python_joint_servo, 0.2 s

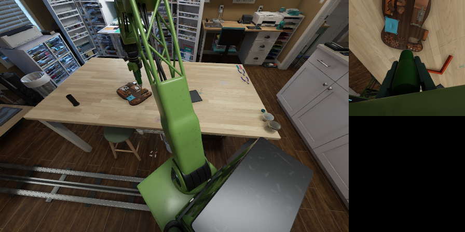R joints 13 30 109 1 41 -48, 766 -155 196, 2 1 -100, 57 -82 0, 37. Torso joints 555. Base. Camera -2 145 710, 48 -41 -78, -65 -76 0
arm.servo_j([0.220, 0.517, 1.903, 0.016, 0.710, -0.838])
arm.gripper.move(0.037)
torso.move(0.555)
base.move(0.000, 0.000, 0.000)

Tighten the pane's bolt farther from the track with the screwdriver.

arm.servo_j([0.166, 0.521, 1.894, 0.012, 0.713, -0.635])
arm.gripper.move(0.029)
